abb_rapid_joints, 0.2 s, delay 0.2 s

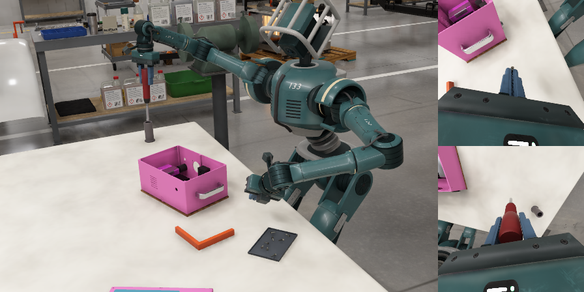R joints 130 64 -105 75 -80 111 -12, 453 -468 327, 6 -2 -100, 39 -92 4, 35. L joints 74 71 -85 101 -47 65 -111, 415 223 89, -8 -77 -64, -83 40 -38, 2. Torso joints 293. Base. Camera 1201 1392 833, -46 -80 -38, -86 51 -5
T_ROB_R: MoveAbsJ [130.5,63.5,-105.5,74.7,-80.4,111.4,-12.4], vmax, fine, tool0;
T_ROB_R: g_MoveTo 34.6;
T_ROB_L: MoveAbsJ [73.6,70.6,-85.4,100.6,-46.6,65.2,-111.1], vmax, fine, tool0;
T_ROB_L: g_MoveTo 1.9;
Set_torso [292.9];
Set_base [0.0,0.0,0.0];

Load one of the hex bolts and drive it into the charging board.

T_ROB_R: MoveAbsJ [129.7,56.4,-102.9,81.4,-74.2,109.3,1.1], vmax, fine, tool0;
T_ROB_R: g_MoveTo 0.3;
T_ROB_L: MoveAbsJ [62.8,66.7,-82.3,103.2,-21.2,55.9,-105.5], vmax, fine, tool0;
T_ROB_L: g_MoveTo 0.2;
Set_torso [294.4];
